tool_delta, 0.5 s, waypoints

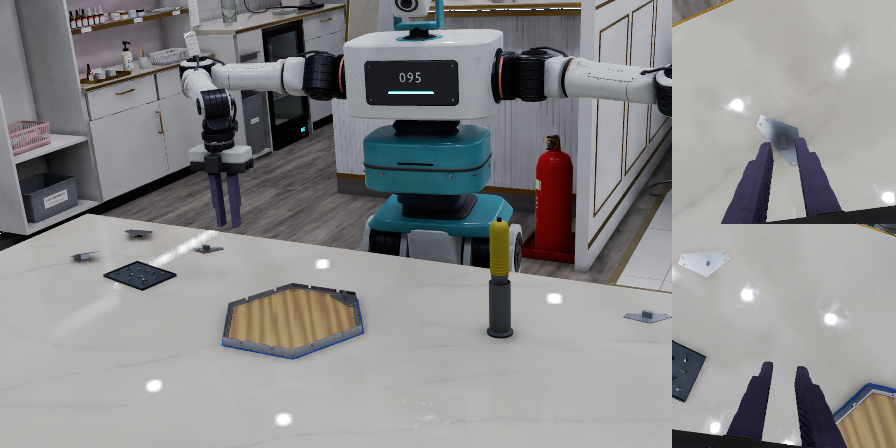R -277 591 1725, 0 100 0, 93 0 -38, 26. L 654 677 1259, 0 100 0, 74 0 -68, 26. Base. Camera 721, -2 34 94, 100 7 0

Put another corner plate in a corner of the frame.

R500500500 L500500527500500499494 B500500500
